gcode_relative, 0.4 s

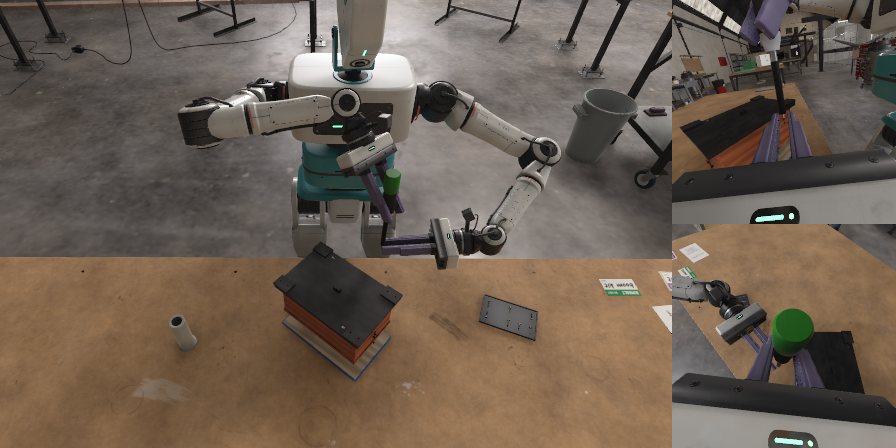R 417 84 1104, 49 43 -76, 66 -75 0, 30. L 406 85 972, 0 -99 -10, -100 0 0, 15. Base. Camera 1087 -64 1767, -69 2 -72, 1 100 2

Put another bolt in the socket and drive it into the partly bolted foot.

T1 G91 G1 X-1.0 Y-13.9 Z7.2 A0.0 B0.0 C-1.5 S0.5
T2 G91 G1 X0.9 Y25.6 Z-5.0 A0.8 B2.2 C0.5 S14.7
